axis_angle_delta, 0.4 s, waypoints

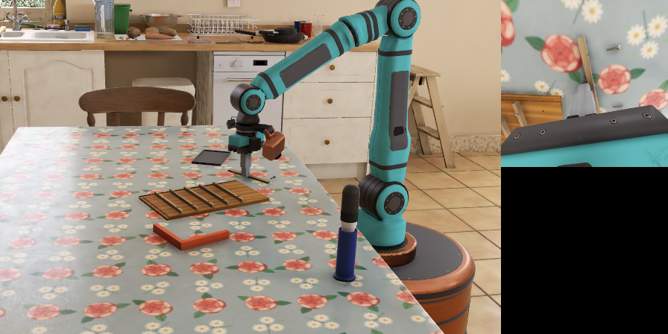R 544 -158 778, 0 0 -100, -99 -11 0, 0. Base. Camera 1828 1266 1395, -64 -70 -30, -74 67 3

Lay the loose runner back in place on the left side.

position: 0.7 0.0 -0.3; rotation: 0.44 0.84 0.32 0.1
base: 0.0 0.0 0.0
